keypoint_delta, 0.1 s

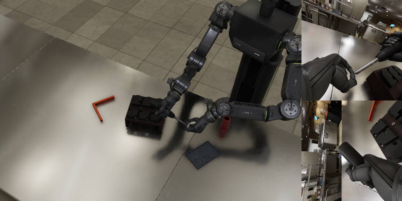R 42 1106 842, -14 -14 -98, -74 67 1, 0, tips 29 54 86, 16 30 60, 5 29 59, -7 25 56, -18 24 54. L 166 1220 873, -76 53 37, 33 -17 93, 0, tips 15 -34 91, 16 -44 92, 6 -37 57, -8 -35 51, -18 -34 46. Base. Camera 1326, 0 76 65, 100 0 0

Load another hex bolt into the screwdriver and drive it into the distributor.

R500499500500501500500501500t498504498i501508488m500509489r498512487l500510485 L500500500t499498500i501503498m500500500r500500500l500500500 B500500500
